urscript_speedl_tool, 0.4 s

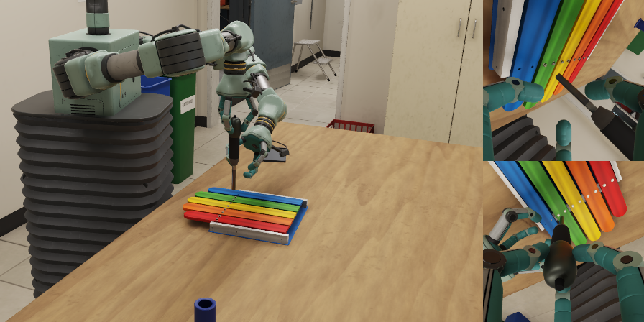R -11 426 1453, 0 100 -1, -99 0 -16, 28, tips 0 -25 144, 17 10 143, -19 10 143. L 17 563 1491, -38 59 -71, 63 -40 -67, 48, tips 0 33 136, 27 -15 133, -27 -16 134. Base. Camera 1421, 1 34 94, 100 -2 0

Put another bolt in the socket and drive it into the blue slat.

speedl(in_tool([0.000, 0.000, 0.000, 0.00, 0.00, 0.00]), a=5) # right
rq_move(231) # right
set_thumb([0.000, 0.000, 0.000]) # right
set_index([0.001, -0.002, 0.001]) # right
set_middle([0.003, 0.002, -0.001]) # right
speedl(in_tool([0.000, 0.000, 0.000, 0.00, 0.00, 0.00]), a=5) # left
rq_move(164) # left
set_thumb([0.000, 0.002, -0.007]) # left
set_index([0.013, -0.008, 0.004]) # left
set_middle([-0.012, -0.007, 0.003]) # left
set_base([0.000, 0.000, 0.000])
